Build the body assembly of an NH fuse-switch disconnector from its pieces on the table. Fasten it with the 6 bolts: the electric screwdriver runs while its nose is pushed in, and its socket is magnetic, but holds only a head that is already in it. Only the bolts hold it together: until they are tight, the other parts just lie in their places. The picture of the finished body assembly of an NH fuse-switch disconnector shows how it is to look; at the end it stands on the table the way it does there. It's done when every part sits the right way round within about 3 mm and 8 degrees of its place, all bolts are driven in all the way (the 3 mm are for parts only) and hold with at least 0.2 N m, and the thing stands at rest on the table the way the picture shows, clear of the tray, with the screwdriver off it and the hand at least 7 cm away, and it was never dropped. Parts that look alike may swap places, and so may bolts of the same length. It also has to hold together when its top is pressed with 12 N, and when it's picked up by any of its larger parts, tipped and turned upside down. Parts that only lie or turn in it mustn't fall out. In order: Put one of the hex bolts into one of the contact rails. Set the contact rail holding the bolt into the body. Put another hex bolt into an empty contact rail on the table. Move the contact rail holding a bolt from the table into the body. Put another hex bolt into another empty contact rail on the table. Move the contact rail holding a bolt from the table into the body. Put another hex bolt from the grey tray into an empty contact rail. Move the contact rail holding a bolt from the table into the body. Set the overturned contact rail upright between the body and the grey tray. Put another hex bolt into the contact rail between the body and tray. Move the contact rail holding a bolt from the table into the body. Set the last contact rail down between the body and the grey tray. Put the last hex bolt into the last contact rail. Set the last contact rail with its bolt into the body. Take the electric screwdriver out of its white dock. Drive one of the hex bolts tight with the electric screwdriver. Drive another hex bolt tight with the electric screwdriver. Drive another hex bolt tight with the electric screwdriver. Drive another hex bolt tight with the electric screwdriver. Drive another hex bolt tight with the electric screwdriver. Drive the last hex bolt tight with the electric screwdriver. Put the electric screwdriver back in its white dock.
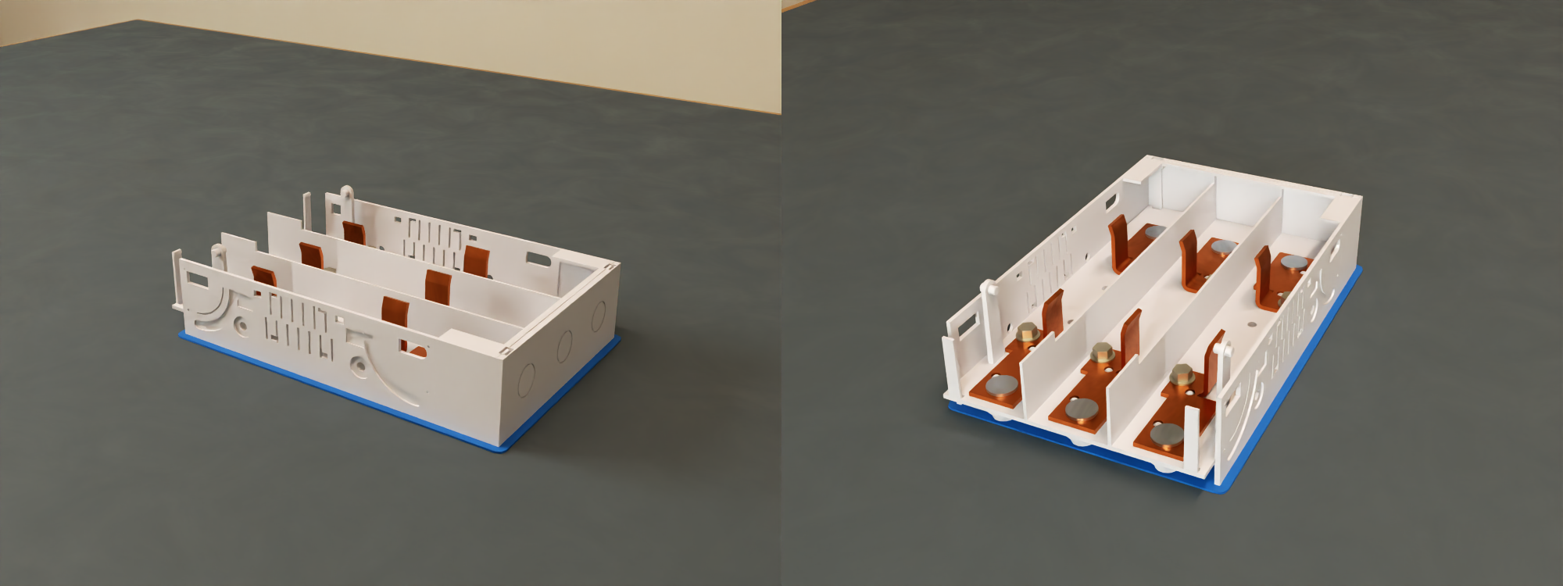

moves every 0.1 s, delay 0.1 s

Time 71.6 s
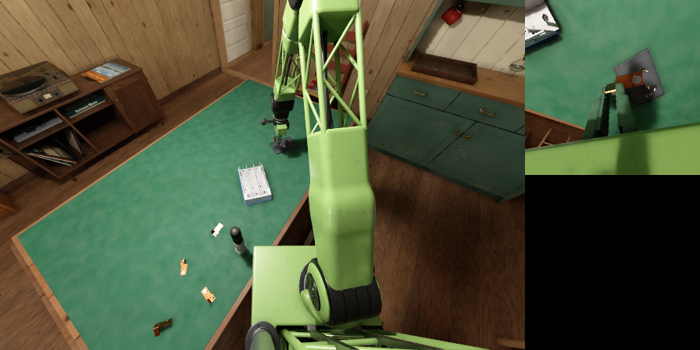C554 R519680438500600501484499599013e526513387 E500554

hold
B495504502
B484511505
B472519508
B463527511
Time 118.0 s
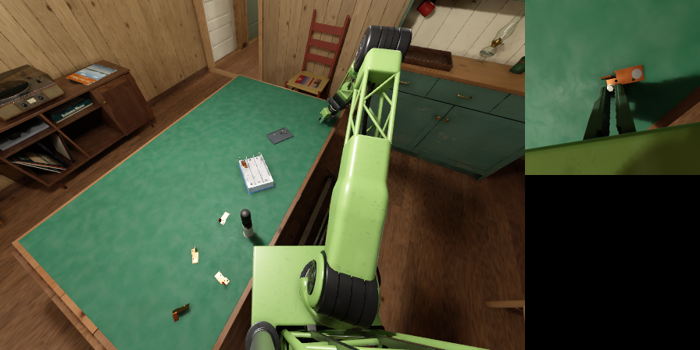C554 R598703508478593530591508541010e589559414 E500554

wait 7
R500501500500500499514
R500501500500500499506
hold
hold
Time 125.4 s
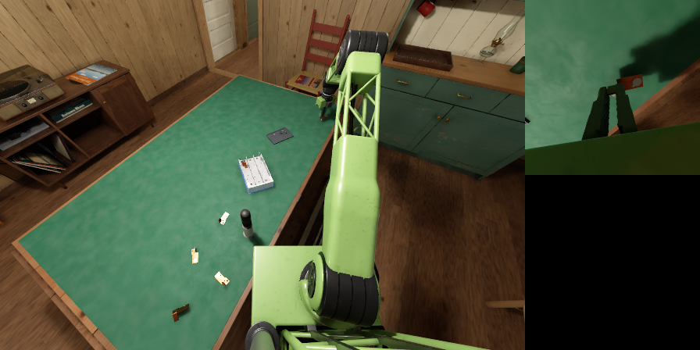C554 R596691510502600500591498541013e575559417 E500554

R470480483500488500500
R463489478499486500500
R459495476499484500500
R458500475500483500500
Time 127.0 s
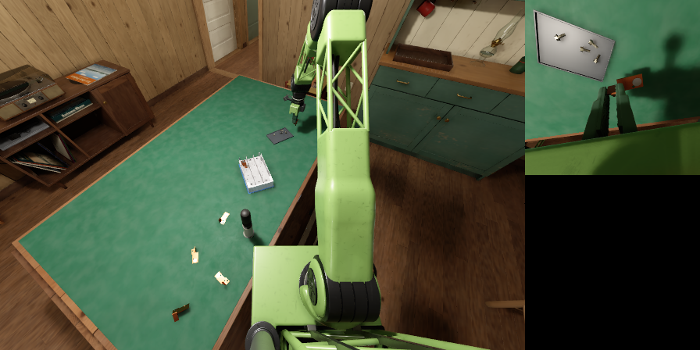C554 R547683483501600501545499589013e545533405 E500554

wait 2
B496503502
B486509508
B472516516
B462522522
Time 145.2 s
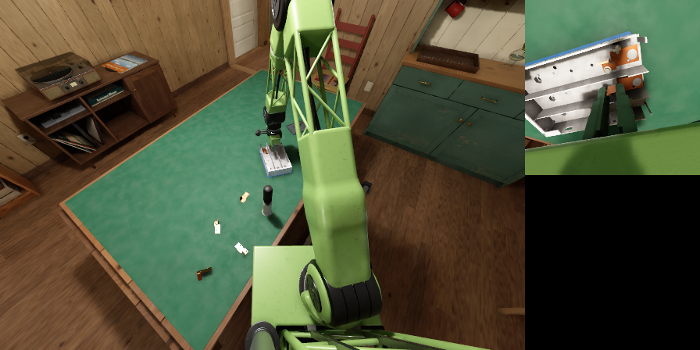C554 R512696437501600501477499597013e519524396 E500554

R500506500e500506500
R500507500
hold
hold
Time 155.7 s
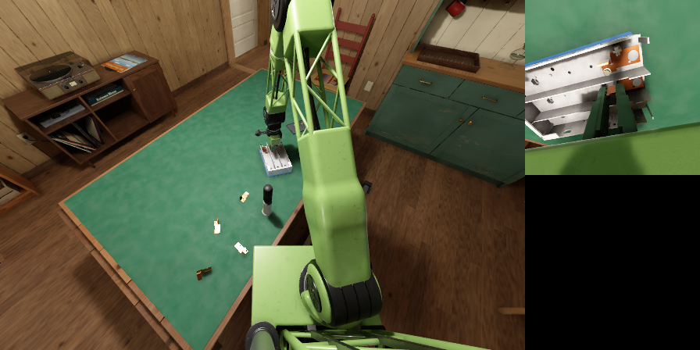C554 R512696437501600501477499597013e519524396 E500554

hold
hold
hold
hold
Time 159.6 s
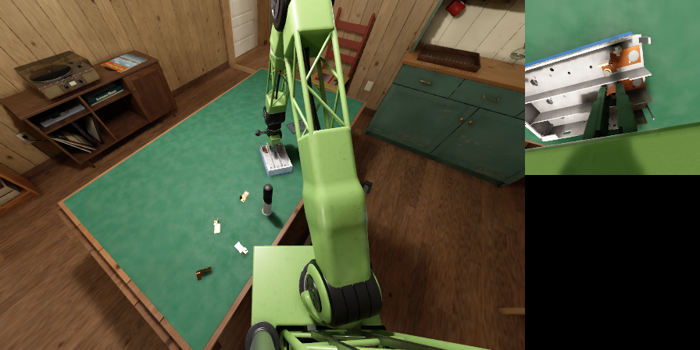C554 R512696437501600501477499597019e519525396 E500554

hold
hold
hold
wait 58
R501496500
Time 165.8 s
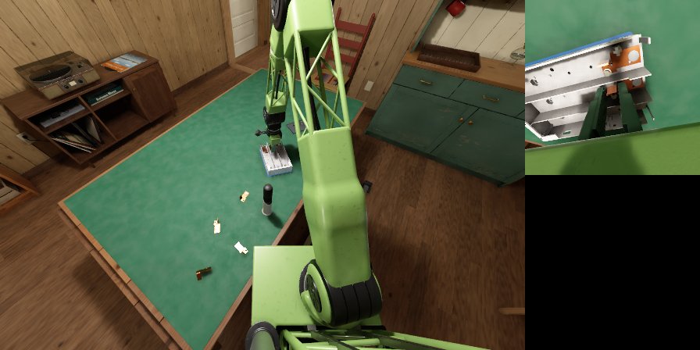C554 R512696437501600501477499597020e519525396 E500554

R501489500
R501481501
R502475503500499499500
R507478509499498497500
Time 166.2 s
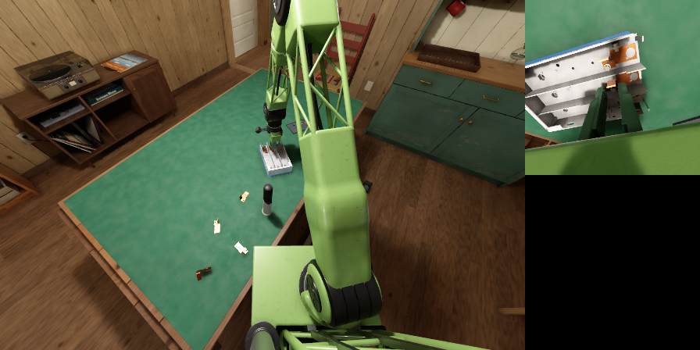C554 R513688438502600501477499597020e520519391 E500554

R514488517497497495500
R521497527497496492500
R528500534497495488500
R531501539498495485500
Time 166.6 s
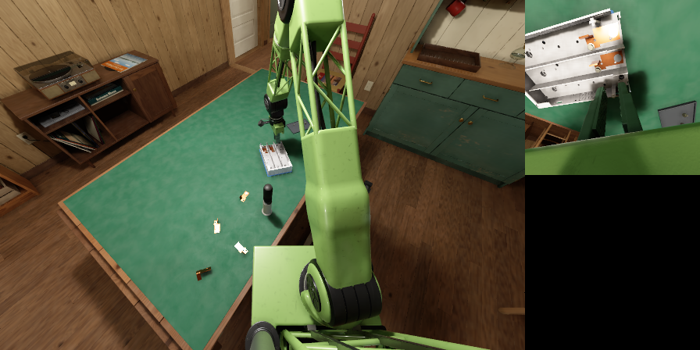C554 R522685449514599497471507596020e522522394 E500554

R533501543500495484500
R533499544503495482500
R534498543506495481500
R533499543508495481500
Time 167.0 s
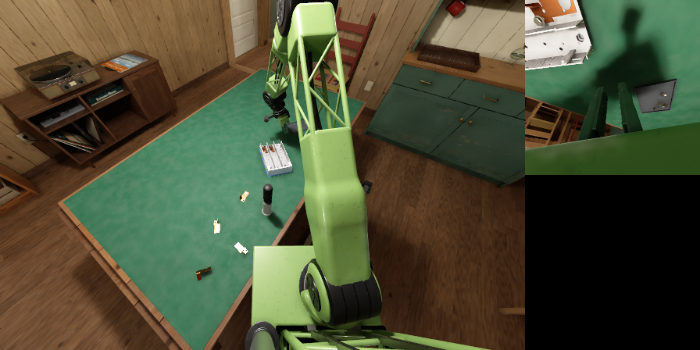C554 R537685468539592502467512594020e522531401 E500554

R533501542510495481500
R531506541513495481500
R529511539515494482500
R526513537515494484500
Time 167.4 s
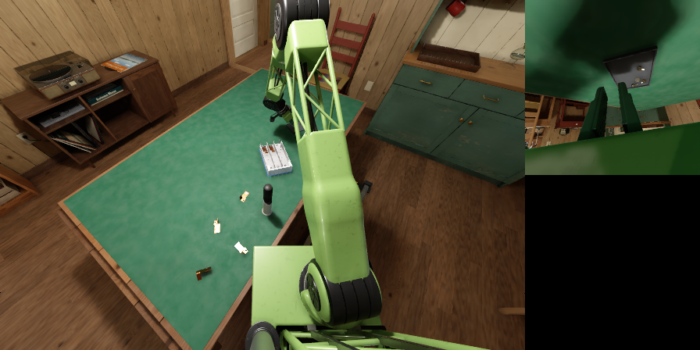C554 R551687486561576520463505593020e522542409 E500554

R524513536515494486500
R521512533515494489500
R514509524511495492500
R508505513507497495500
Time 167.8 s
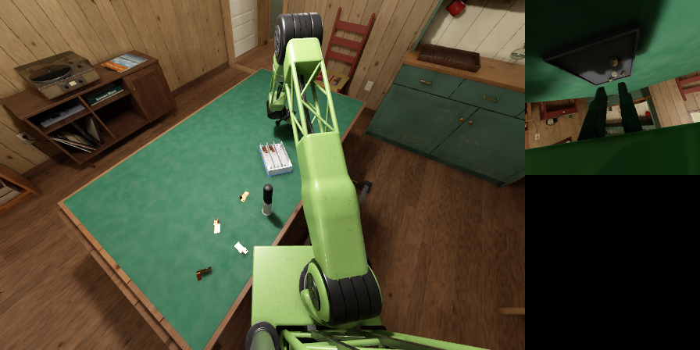C554 R559691499570560538456494589020e523554416 E500554

R503502505
hold
hold
hold
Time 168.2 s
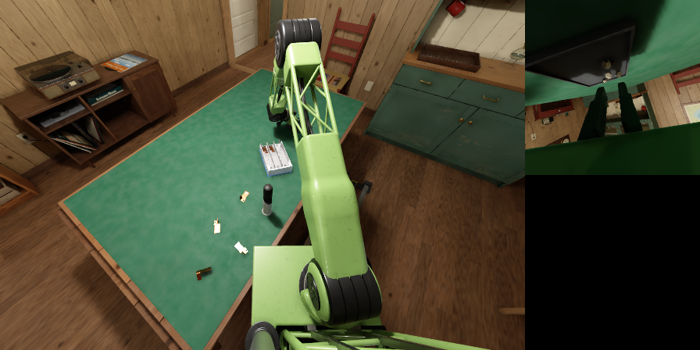C554 R560692501571557541455493589020e523556417 E500554

hold
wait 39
R503502502500500500495
R512506506
R518510508
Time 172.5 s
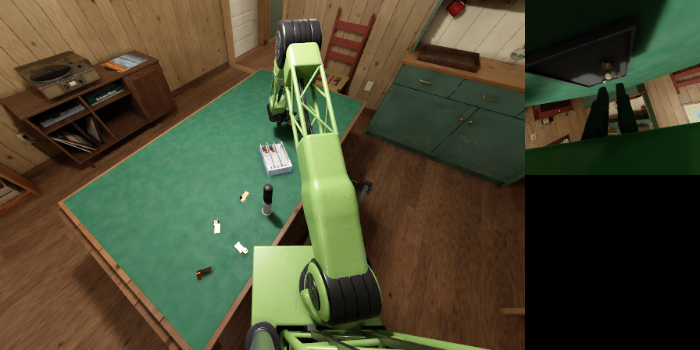C554 R563693502571557541455493589015e525557418 E500554

R512512505
R503510502
R500507500
R501504500
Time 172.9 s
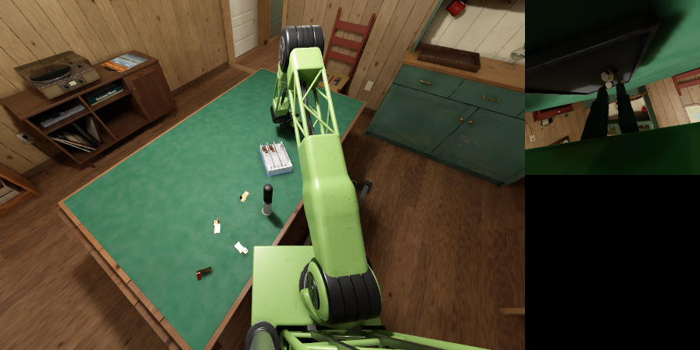C554 R566697503571557541455493589015e527561420 E500554

R500502500
hold
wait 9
R500500500500500500485
hold
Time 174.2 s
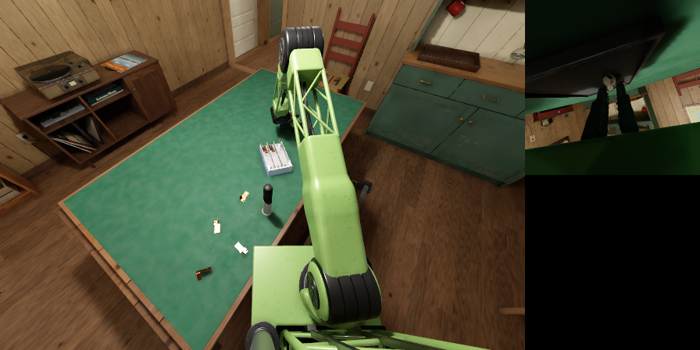C554 R566698503571557541455493589015e527561420 E500554

hold
hold
hold
hold
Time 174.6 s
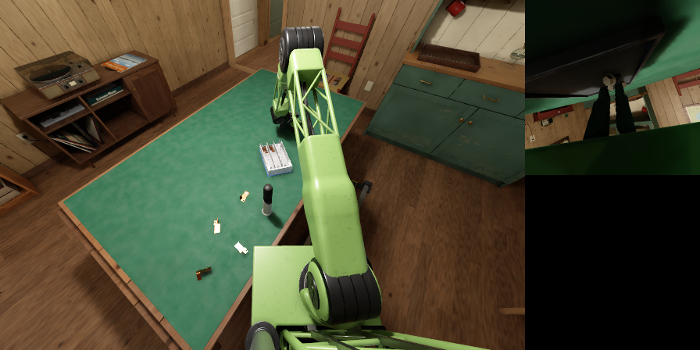C554 R566698503571557541455493589011e527561420 E500554

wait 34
R500496500
R500490500
R499480499501502501500
R498472497503504503500
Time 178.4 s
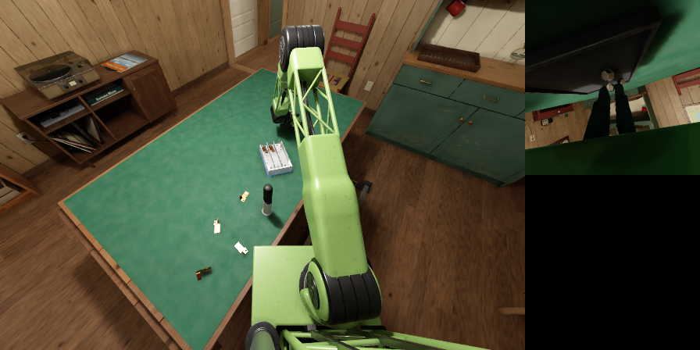C554 R566695503571557541455492589010e527557418 E500554

R496468491507509506500
R495468485511514510500
R492472480514519512500
R490477477515522513500
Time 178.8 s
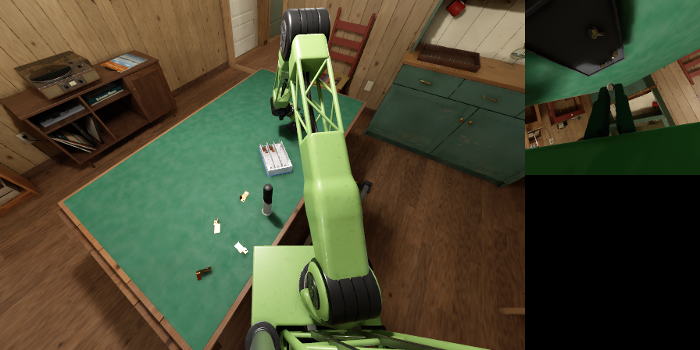C554 R564680498570561537472475593010e526544411 E500554

R489487477516523513500
R490495476516524513500
R490500477516524513500
R490501477516525513500
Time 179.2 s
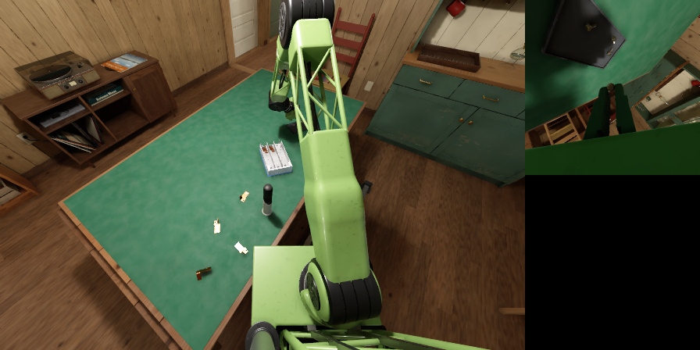C554 R560675487569566529512450586010e524537406 E500554

R489501478516525512500
R488502477515525512500
R488503476515525511500
R488502476515526510500
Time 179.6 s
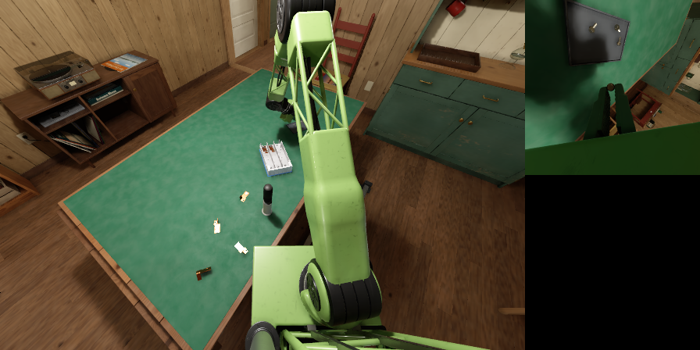C554 R555676477565573520551438559010e522532402 E500554

R489502479513524510500
R491501482511521508500
R494500487508515506500
R496501492505509503500
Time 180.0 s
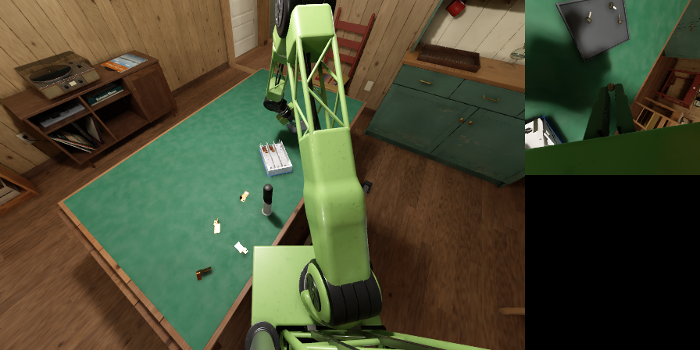C554 R550677467561578513574438525010e521529400 E500554

R499500497502504502500
R499500500
R500500500500500500500
hold
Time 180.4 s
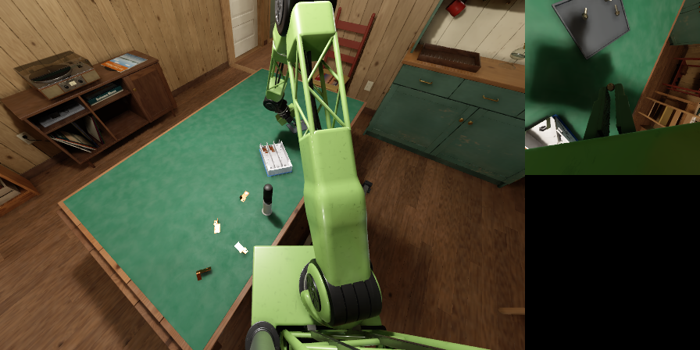C554 R550677466560579513577439519010e521528399 E500554

hold
hold
hold
B498501500
B493504501
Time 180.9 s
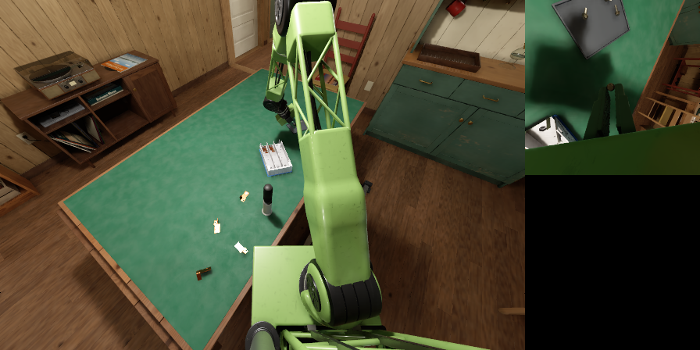C554 R550677466560579513577439519010e521528399 E500554

B486510502
B480515503
B473519503
B467523504
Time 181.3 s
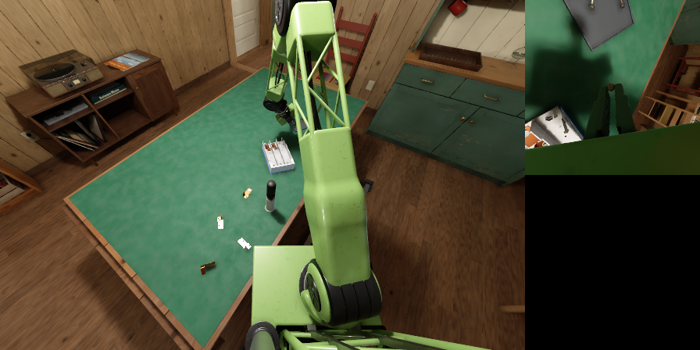C554 R550677466560579513577439519010e520528397 E500554

B462527504
B458530505
B454534506
B450536506
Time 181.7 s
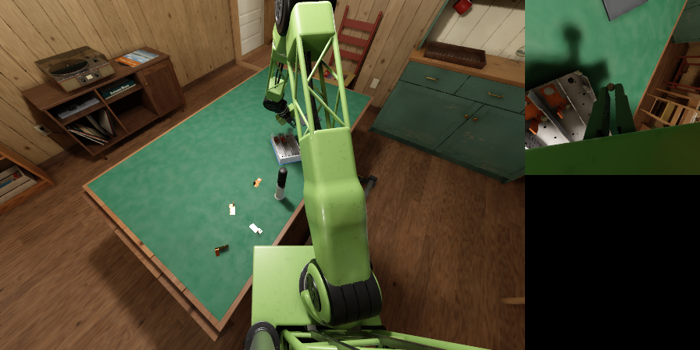C554 R550677466560579513577439519010e519528397 E500554

B448538506
B447540507
B445541507
B446542507
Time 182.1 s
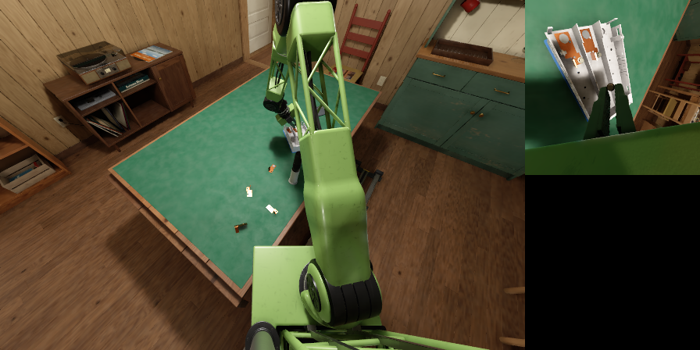C554 R550677466560579512577439519010e519528396 E500554

B447541507
B448540507
B450539506
B454537506
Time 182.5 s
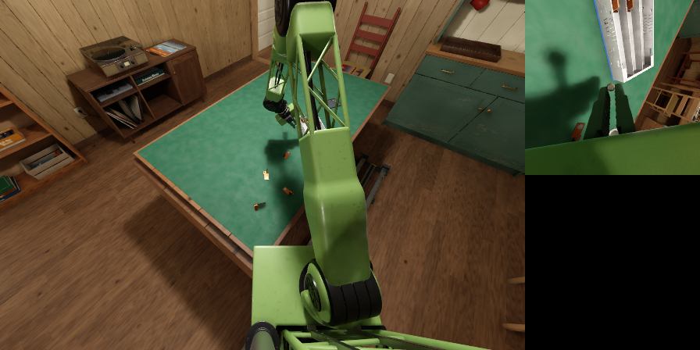C554 R550677466560579513577439519010e519528397 E500554

B458535505
B462531505
B466527504
B472523504
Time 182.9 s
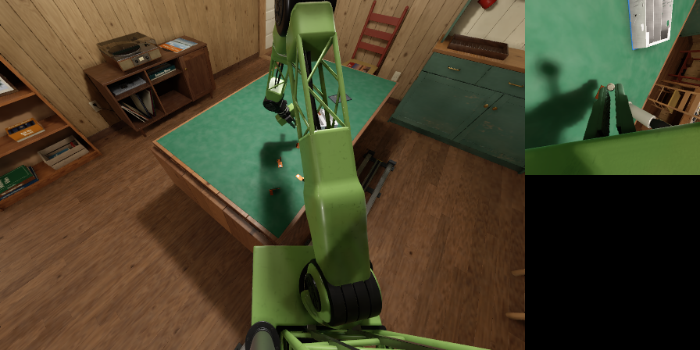C554 R550677466560579513577439519010e520528398 E500554

B478519503
B484513502
B490508501
hold
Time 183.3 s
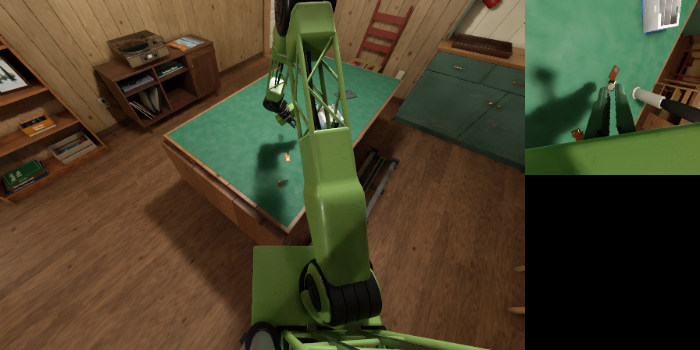C554 R550677466560579513577439519010e521528399 E500554

hold
hold
hold
hold
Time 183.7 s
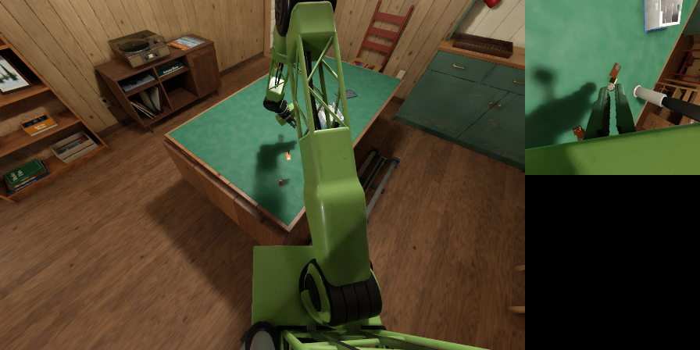C554 R550677466560579513577439519010e521528399 E500554

hold
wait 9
R499500499501501500500
R499501497502504501500
R497501494504508503500
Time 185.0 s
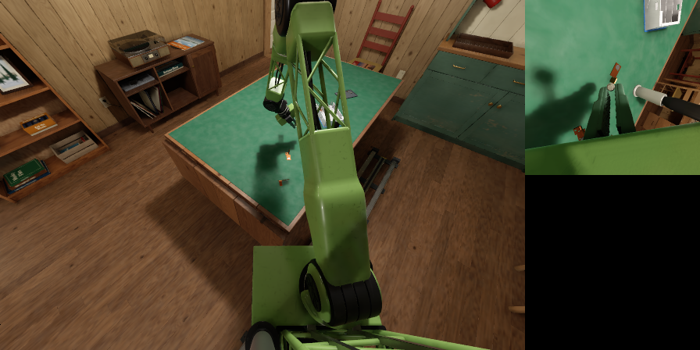C554 R549677466560579513577439517010e521528399 E500554

R494500490507513504500
R491499487509518505500
R490500484510522506500
R489501482511524507500
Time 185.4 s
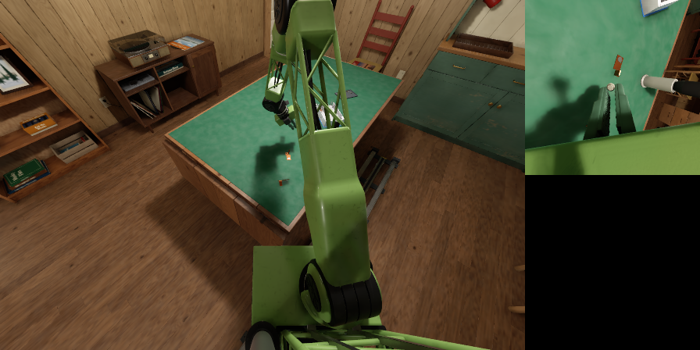C554 R546677461557582509582444491010e520526397 E500554

R489502482512525506500
R489502483511526506500
R490501482510526505500
R490501481510526505500
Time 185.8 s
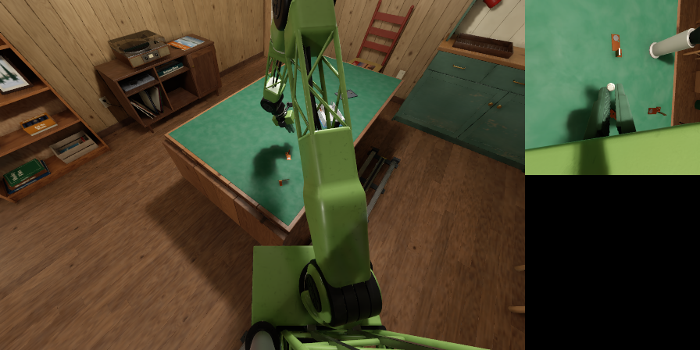C554 R541678452551586503575457450010e519523395 E500554

R489504481511526505500
R490507482510527504500
R490509483509527503500
R489513483509527503500
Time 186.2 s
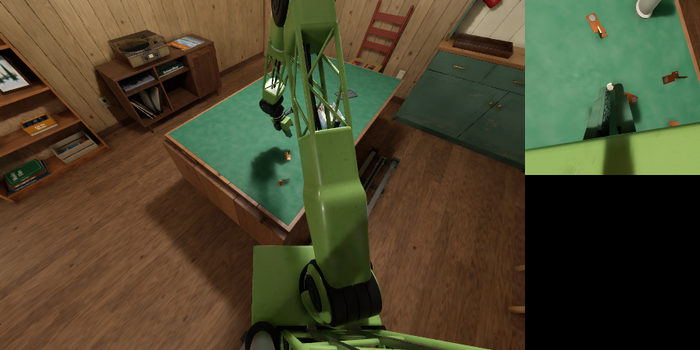C554 R536681444545589497550472418010e518522394 E500554

R488516482509527503500
R489516483509525503500
R489514486507522502500
R492510489505517501500
